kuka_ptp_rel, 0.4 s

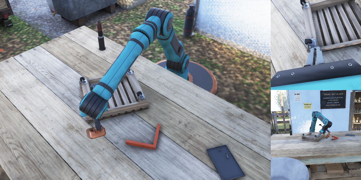R joints -14 33 71 -28 103 -47, 874 99 85, -31 -55 -78, -88 48 1, 6. Base. Camera 1261 757 889, -52 -52 -68, -69 72 -1

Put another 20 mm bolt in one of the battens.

PTP_REL {A1 0.00, A2 0.09, A3 0.25, A4 0.04, A5 -0.30, A6 0.16}
GRIP(3.6)
